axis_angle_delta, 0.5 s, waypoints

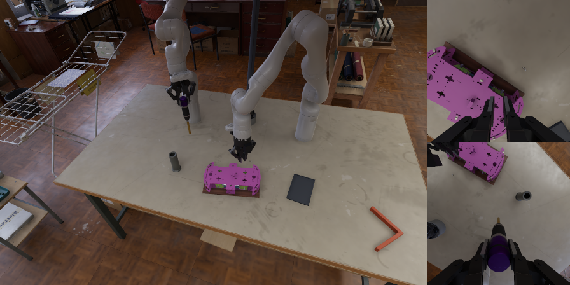R 317 -228 1091, -1 0 -100, 64 -77 0, 31. L 397 67 874, 0 0 -100, -71 70 0, 14. Camera 1136 250 1712, -66 -28 -69, -32 94 -8

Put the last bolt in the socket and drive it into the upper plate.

right position: 0.0 0.0 0.1; rotation: 0.29 -0.96 -0.05 0.1; gripper: 1.5
left position: -6.8 2.6 -0.5; rotation: 0.00 -0.02 1.00 35.6; gripper: 1.7
